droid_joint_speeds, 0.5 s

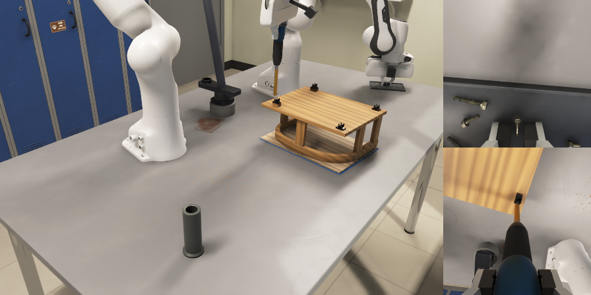R joints 33 -36 16 148 10 67 32, 288 -78 361, 2 0 -100, 19 -98 0, 34. L joints -56 28 6 139 -11 14 -98, 376 717 15, 0 0 -100, 85 53 0, 10. Camera 939 -1093 620, -58 67 -47, 76 65 0

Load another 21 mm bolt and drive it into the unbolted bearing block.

[0.00, 0.00, 0.00, 0.01, 0.00, -0.02, 0.00, 1.00, 0.00, -0.01, 0.00, 0.00, 0.00, 0.01, 0.00, 0.87]
